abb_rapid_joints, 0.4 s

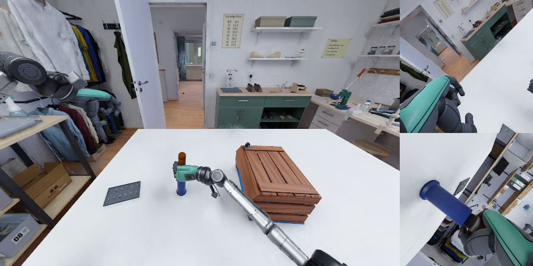R joints 39 11 -42 77 87 -30 -151, 619 100 885, 90 42 -14, -44 89 -12, 0, tips 34 59 107, 21 37 74, 5 36 74, -10 34 70, -23 33 67. L joints 70 61 -32 101 70 -80 13, 569 308 1137, 17 -5 -98, -95 25 -18, 25, tips 16 -19 107, 16 -75 108, 7 -44 74, -10 -40 66, -21 -39 60. Torso joints 252. Base. Head 0 23. Camera 147 1 1330, 87 0 -49, 0 -100 0
T_ROB_R: MoveAbsJ [38.9,11.0,-41.8,76.6,87.1,-30.0,-150.7], vmax, fine, tool0;
T_ROB_R: g_MoveTo 0.0;
T_ROB_R: Set_thumb [33.7,58.7,106.9];
T_ROB_R: Set_index [21.0,37.3,73.9];
T_ROB_R: Set_middle [5.4,36.3,73.9];
T_ROB_R: Set_ring [-9.5,33.5,69.9];
T_ROB_R: Set_little [-22.9,32.9,67.5];
T_ROB_L: MoveAbsJ [69.8,60.8,-31.5,100.9,70.1,-80.1,13.3], vmax, fine, tool0;
T_ROB_L: g_MoveTo 24.8;
T_ROB_L: Set_thumb [16.3,-19.5,106.5];
T_ROB_L: Set_index [16.2,-74.6,108.0];
T_ROB_L: Set_middle [6.6,-43.9,73.6];
T_ROB_L: Set_ring [-9.7,-40.3,65.8];
T_ROB_L: Set_little [-21.3,-39.4,59.7];
Set_torso [251.6];
Set_base [0.0,0.0,0.0];
Set_head [0.0,22.9];

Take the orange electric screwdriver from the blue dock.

T_ROB_R: MoveAbsJ [38.9,11.5,-41.7,76.8,87.6,-30.9,-151.0], vmax, fine, tool0;
T_ROB_R: Set_thumb [34.1,64.9,102.2];
T_ROB_R: Set_index [21.0,44.9,58.5];
T_ROB_R: Set_middle [5.5,41.7,59.8];
T_ROB_R: Set_ring [-10.6,40.1,55.7];
T_ROB_R: Set_little [-22.1,38.9,53.2];
T_ROB_L: MoveAbsJ [70.0,60.7,-31.6,101.0,70.0,-80.2,13.5], vmax, fine, tool0;
T_ROB_L: g_MoveTo 24.7;
T_ROB_L: Set_thumb [16.2,-19.3,106.6];
T_ROB_L: Set_index [16.0,-74.7,108.0];
T_ROB_L: Set_middle [6.6,-44.0,73.1];
T_ROB_L: Set_ring [-9.7,-40.4,65.8];
T_ROB_L: Set_little [-21.2,-39.3,59.7];
Set_base [-0.1,-0.2,0.0];
